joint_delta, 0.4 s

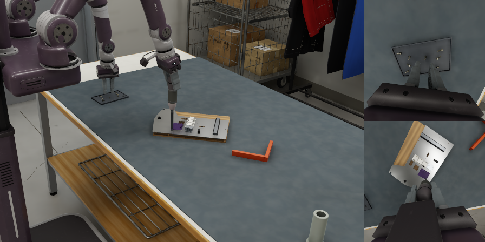R joints 3 35 20 106 -8 5 9, 483 -216 212, 26 -3 -97, -7 -100 1, 36. L joints 7 62 27 82 -19 8 86, 439 244 36, 1 5 -100, -96 29 1, 24. Torso joints 816. Base. Camera -430 -1482 845, 54 71 -45, 80 -59 2

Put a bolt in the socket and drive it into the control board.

R499490494509512507488491 L500499501501499499500500 B500500500
